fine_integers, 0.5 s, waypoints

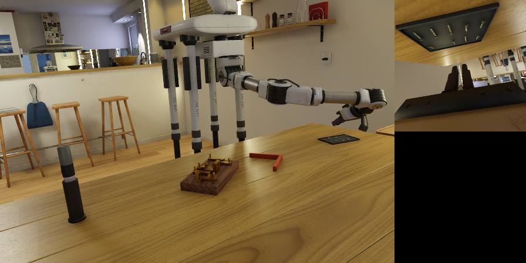R 664 266 79, -81 16 -57, -19 -98 0, 10. Base. Camera 1423 -922 399, -84 49 -24, 52 85 -7
66359,26583,7865,-26885,2645,14170,1012,0,0,0

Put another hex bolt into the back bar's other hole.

66629,26835,1930,-26903,2590,14202,1011,-11,-28,-1
